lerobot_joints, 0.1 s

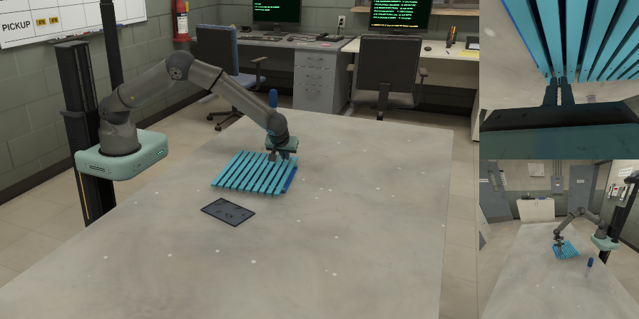R joints 5 54 21 77 27 52 -107, 648 218 53, -5 61 -79, -99 -11 -2, 6. Torso joints 432. Base. Camera 1154 -1168 725, -41 81 -42, 90 44 -2
{"j1.pos": 5.0, "j2.pos": 53.7, "j3.pos": 20.8, "j4.pos": 77.4, "j5.pos": 27.2, "j6.pos": 52.5, "j7.pos": -106.6, "grip.pos": 5, "t1.pos": 431.8, "forward.pos": 0.0, "left.pos": 0.0, "turn_left.pos": 0.0}

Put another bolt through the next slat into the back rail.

{"j1.pos": 5.0, "j2.pos": 54.2, "j3.pos": 20.9, "j4.pos": 77.5, "j5.pos": 27.2, "j6.pos": 51.9, "j7.pos": -106.9, "grip.pos": 0, "t1.pos": 431.7, "forward.pos": 0.0, "left.pos": -0.1, "turn_left.pos": 0.0}
